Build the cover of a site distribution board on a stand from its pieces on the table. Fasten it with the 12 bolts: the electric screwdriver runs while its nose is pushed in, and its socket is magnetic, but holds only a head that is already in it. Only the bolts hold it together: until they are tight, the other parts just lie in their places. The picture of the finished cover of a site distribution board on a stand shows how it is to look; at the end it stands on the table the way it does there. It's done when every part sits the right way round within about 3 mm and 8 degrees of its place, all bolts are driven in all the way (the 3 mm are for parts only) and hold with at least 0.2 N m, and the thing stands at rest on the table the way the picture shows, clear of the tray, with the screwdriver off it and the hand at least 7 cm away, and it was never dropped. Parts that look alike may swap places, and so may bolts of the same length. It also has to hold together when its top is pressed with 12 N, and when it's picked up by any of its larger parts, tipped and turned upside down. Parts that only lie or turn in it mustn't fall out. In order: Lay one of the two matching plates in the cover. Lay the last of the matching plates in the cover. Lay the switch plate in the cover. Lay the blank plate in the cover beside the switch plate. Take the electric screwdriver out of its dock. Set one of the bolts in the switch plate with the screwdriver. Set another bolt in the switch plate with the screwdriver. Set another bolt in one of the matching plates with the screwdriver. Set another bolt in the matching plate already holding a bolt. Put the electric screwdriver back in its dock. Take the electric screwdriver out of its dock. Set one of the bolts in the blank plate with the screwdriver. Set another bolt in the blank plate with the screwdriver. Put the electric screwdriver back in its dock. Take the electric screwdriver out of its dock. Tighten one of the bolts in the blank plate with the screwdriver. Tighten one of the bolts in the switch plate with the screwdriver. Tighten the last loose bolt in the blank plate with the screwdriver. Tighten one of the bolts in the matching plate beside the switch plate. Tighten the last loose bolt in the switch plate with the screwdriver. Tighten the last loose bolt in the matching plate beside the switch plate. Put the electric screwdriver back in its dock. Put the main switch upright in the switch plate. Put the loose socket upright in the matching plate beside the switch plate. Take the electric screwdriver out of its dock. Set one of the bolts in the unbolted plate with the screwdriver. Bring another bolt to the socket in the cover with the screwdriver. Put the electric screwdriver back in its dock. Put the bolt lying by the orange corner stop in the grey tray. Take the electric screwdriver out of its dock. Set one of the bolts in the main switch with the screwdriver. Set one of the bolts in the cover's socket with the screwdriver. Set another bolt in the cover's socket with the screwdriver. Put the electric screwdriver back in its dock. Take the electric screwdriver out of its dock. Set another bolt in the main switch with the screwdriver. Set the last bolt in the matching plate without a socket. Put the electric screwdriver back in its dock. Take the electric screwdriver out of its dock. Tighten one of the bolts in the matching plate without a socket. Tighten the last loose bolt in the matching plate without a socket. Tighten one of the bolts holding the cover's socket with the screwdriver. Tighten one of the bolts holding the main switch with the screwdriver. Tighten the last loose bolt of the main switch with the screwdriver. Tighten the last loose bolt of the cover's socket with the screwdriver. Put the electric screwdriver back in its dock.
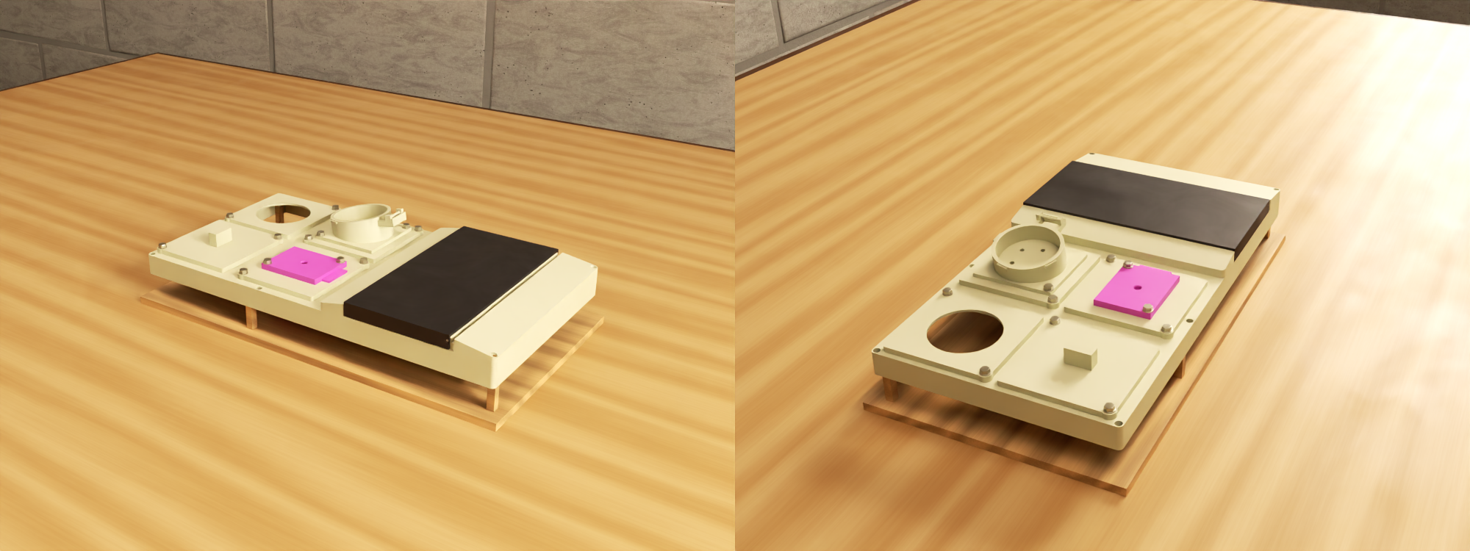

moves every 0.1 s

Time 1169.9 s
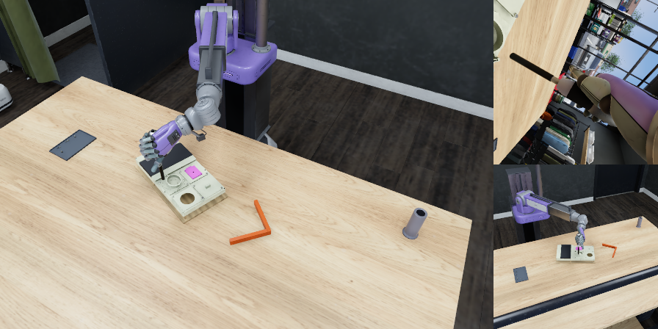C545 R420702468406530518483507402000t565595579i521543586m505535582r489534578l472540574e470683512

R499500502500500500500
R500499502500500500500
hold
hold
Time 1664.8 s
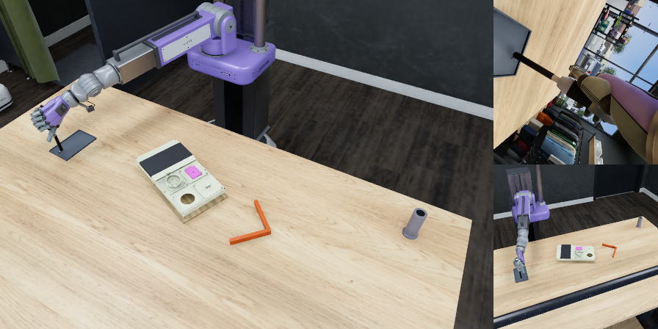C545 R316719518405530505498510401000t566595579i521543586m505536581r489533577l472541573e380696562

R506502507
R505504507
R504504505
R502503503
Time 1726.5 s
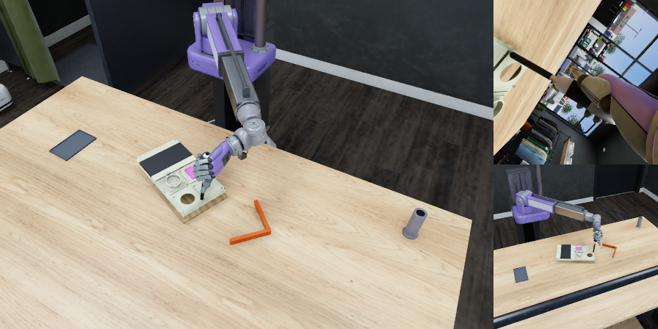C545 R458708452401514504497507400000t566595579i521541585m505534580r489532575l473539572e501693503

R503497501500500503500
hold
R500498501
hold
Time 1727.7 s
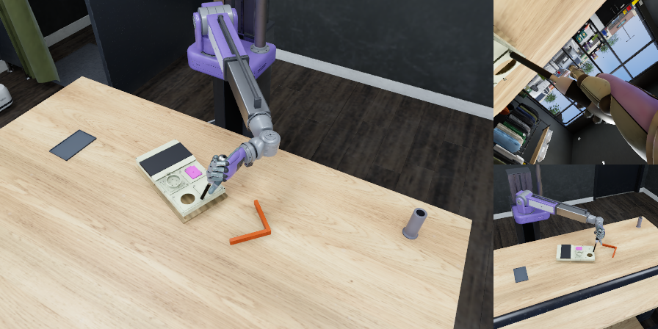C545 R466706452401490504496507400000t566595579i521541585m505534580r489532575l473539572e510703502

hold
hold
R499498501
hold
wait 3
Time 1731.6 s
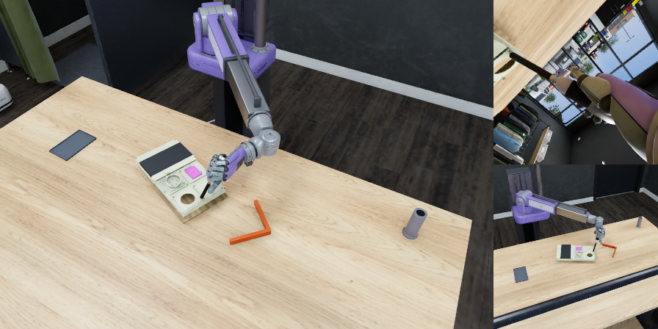C545 R466706452401490504496507400000t566595579i521541585m505534580r489532575l473539572e510702502

R502485501
R501478501
R500472502
R500470502
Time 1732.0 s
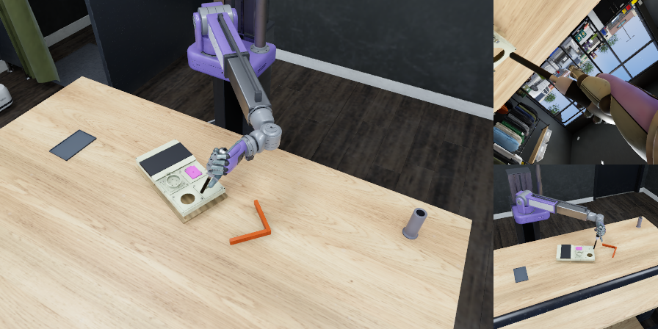C545 R467697452401490504496507400000t566595579i521541585m505534580r489532575l473539572e511696502

R499473501
R498477501
R498483501
R499489502
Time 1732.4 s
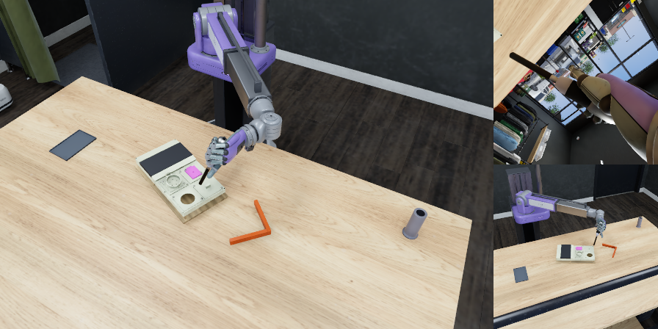C545 R466688452401490504496507400000t566595579i521541585m505534580r489532575l473539572e511688502

hold
hold
R499498501
hold
hold
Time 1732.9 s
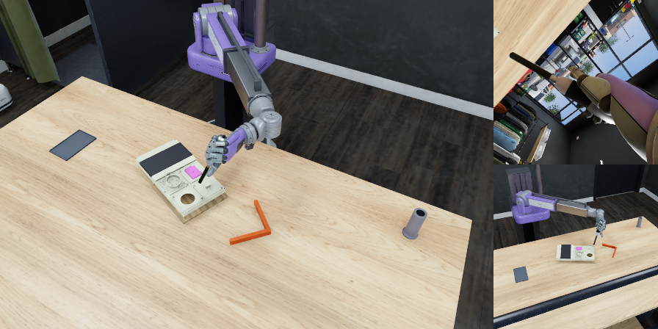C545 R466687452401490504496507400000t566595579i521541585m505534580r489532575l473539572e510687503

B500501500
B500508500
B500518500
B499528500
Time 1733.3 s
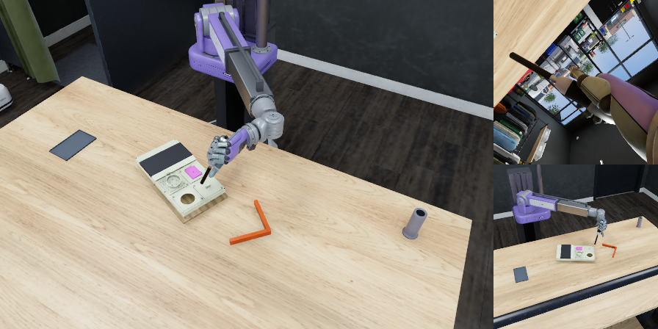C545 R469687450401490504496507400000t566595579i521541585m505534580r489532575l473539572e514687501

B499537500
B499546499
B499554499
B499560500
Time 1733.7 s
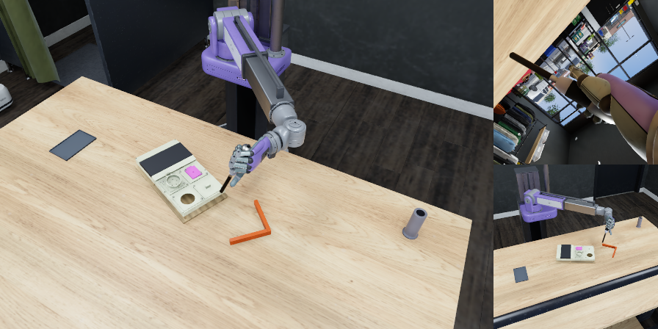C545 R486687441401490504495507400000t566595579i521541585m505534580r489532575l473539572e530687491

B499564500
B499567499
B498567499
B498567500
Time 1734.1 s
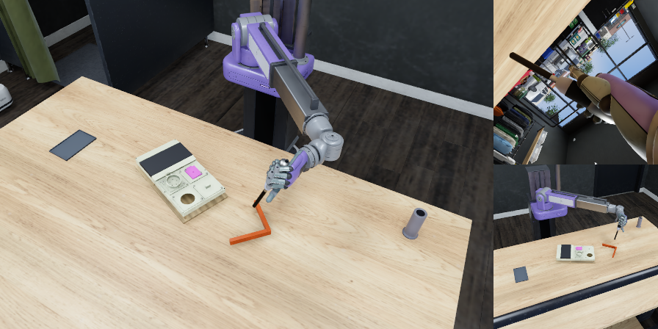C545 R510688427401490504495507400000t566595579i521541585m505534580r489532575l473539572e555687478

B499565500
B499562499
B499556499
B499548500
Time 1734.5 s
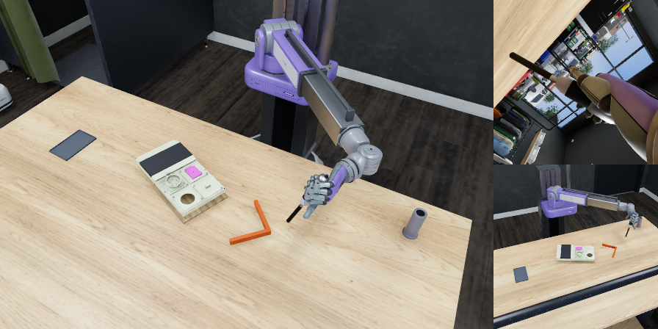C545 R534688414401490504495507400000t566595579i521541585m505534580r489532575l473539572e578687465

B499540500
B499531500
B500521500
B500510500
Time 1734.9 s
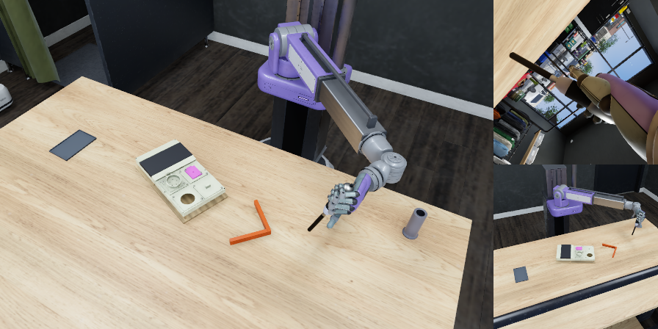C545 R546687408401490504495507400000t566595579i521541585m505534580r489532575l473539572e590687458

hold
hold
hold
hold
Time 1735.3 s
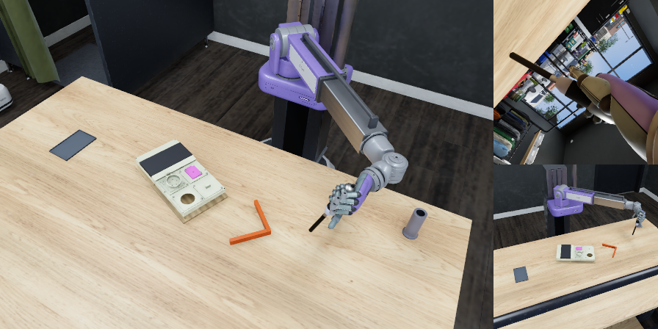C545 R546687407401490504495507400000t566595579i521541585m505534580r489532575l473539572e591687458

hold
hold
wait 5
R501495502
R501493502500500499500
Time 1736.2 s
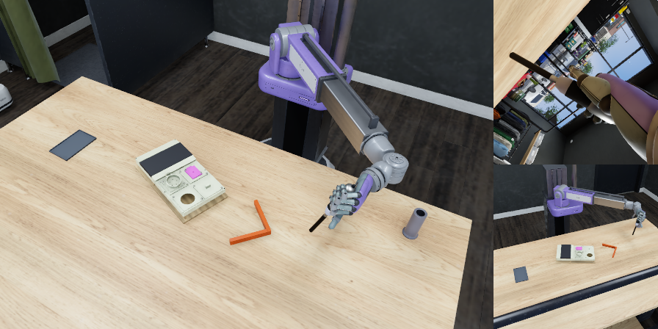C545 R546687407401490504495507400000t566595579i521541585m505534580r489532575l473539572e591687458

R500492502500500497500
R498491502500500494500
R494490502500500491500
R490491501500500488500
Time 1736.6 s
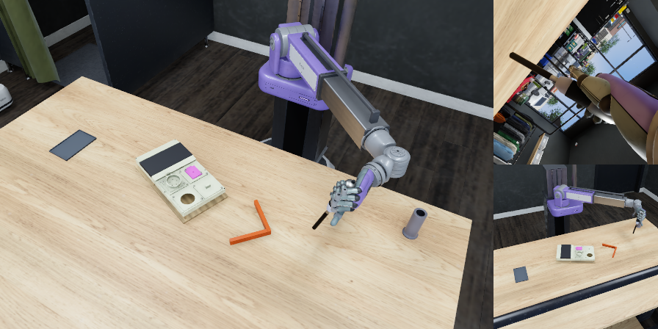C545 R545684408400497504496507400000t566595579i521541585m505534580r489532575l473539572e590681458

R486494502500500485500
R487496502500500483500
R492497502500499484500
R501498502500497487500
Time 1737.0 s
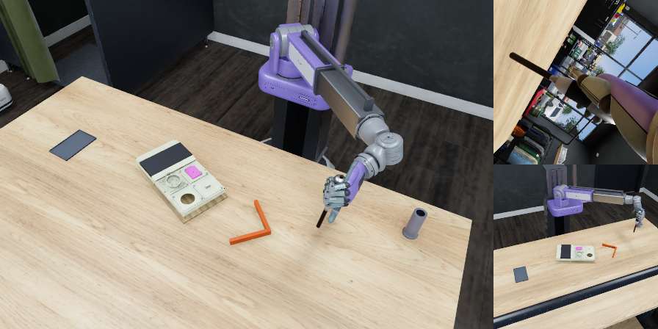C545 R541684408402519504498508400000t566595579i521541585m505534580r489532575l473539572e584671458

R514498502500495490500
R527497502500494492500
R539496503500493495500
R548497504500491498500
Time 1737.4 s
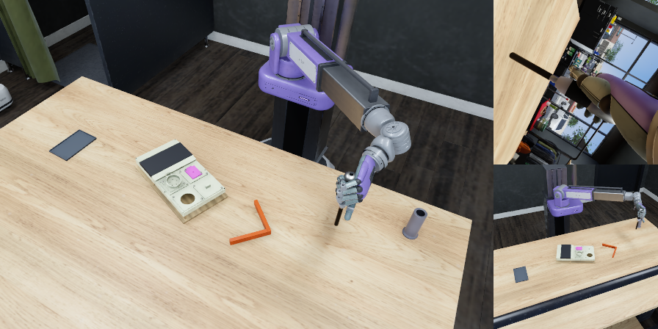C545 R551684408405530496507509401000t566595579i521541585m505534580r489532575l473539572e589666462

R552499505500491499500
R552499506500491500500
R552499507500490500500
R551499509500490499500
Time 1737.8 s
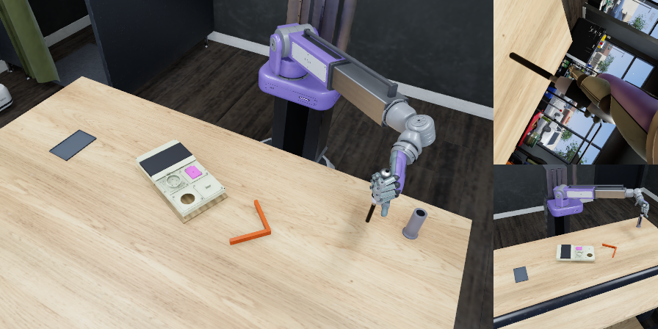C545 R574684409406530482521509403000t566595579i521541585m505534580r489532575l473539572e605667468

R551499511500491499500
R552500513500491499500
R551501514500490499500
R551502515500490499500
